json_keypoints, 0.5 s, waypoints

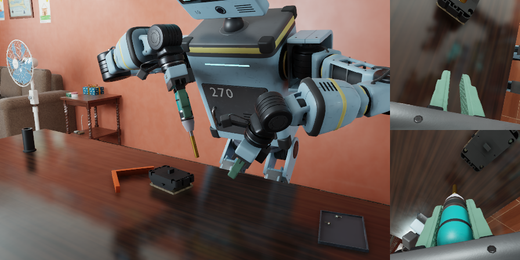R 489 60 223, 3 34 -94, -69 -68 -26, 35. L 460 195 83, -17 -53 -83, -96 -11 26, 17. Base. Camera 1237 604 414, -80 -55 -25, -57 82 -1
{"right": {"points": [485.4, 19.3, 336.4, 508.0, 78.2, 230.7, 470.2, 41.0, 216.2]}, "left": {"points": [480.1, 258.1, 182.5, 442.6, 192.8, 87.3, 477.8, 196.7, 77.9]}, "base": [0.0, 0.0, 0.000]}

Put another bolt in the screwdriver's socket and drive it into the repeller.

{"right": {"points": [487.8, 25.5, 338.2, 498.7, 73.0, 228.1, 484.9, 59.6, 222.8]}, "left": {"points": [458.0, 336.1, 199.2, 417.6, 313.9, 86.9, 449.4, 330.0, 78.3]}, "base": [0.0, -0.2, 0.000]}
